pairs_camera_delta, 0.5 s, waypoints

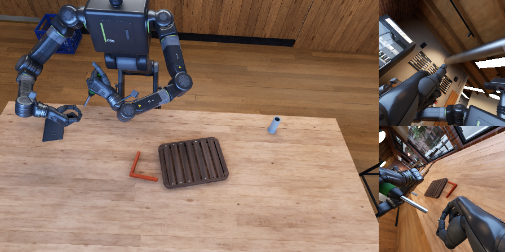R -494 -68 1192, 72 -32 62, 56 80 -24, 0, tips 18 40 106, 19 53 107, 6 45 63, -10 43 56, -22 41 51. L -377 -244 1073, -28 -88 39, 68 11 73, 0, tips 65 -95 79, 22 -34 67, 5 -31 64, -11 -27 59, -28 -39 73. Base. Camera 1881, 6 -61 -79

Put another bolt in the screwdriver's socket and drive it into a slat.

R: position x=+18 y=-12 z=-8 rotation rx=+0.0 ry=+0.2 rz=-0.9 grip=+1 thumb thumb_x=+1 thumb_y=+5 thumb_z=-2 index index_x=+1 index_y=-5 index_z=-3 ring ring_x=+0 ring_y=+0 ring_z=+0 little little_x=+1 little_y=+0 little_z=+0 | L: position x=+0 y=-1 z=+0 rotation rx=-0.3 ry=-0.1 rz=+0.0 thumb thumb_x=-1 thumb_y=-1 thumb_z=+0 index index_x=+0 index_y=-2 index_z=-5 middle middle_x=+0 middle_y=-4 middle_z=-6 ring ring_x=-1 ring_y=-2 ring_z=-3 little little_x=+0 little_y=+0 little_z=-3 | base forward=+0 left=+0 turn_left=+0.0
